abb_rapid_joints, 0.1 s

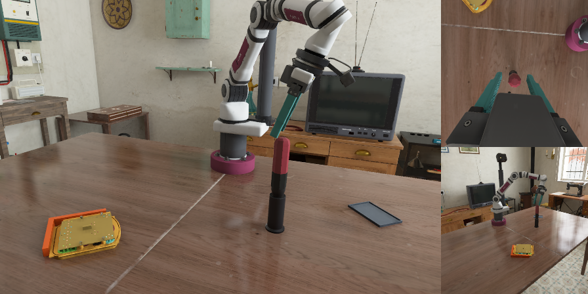R joints -41 36 67 -51 111 97, 363 230 258, -1 -34 -94, -100 2 0, 56. Camera 1018 343 416, -89 -34 -30, -37 93 2
MoveAbsJ [-40.8,35.5,66.8,-50.7,110.7,97.2], vmax, fine, tool0;
g_MoveTo 55.6;

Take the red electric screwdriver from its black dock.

MoveAbsJ [-40.4,37.2,69.7,-47.2,105.9,104.6], vmax, fine, tool0;
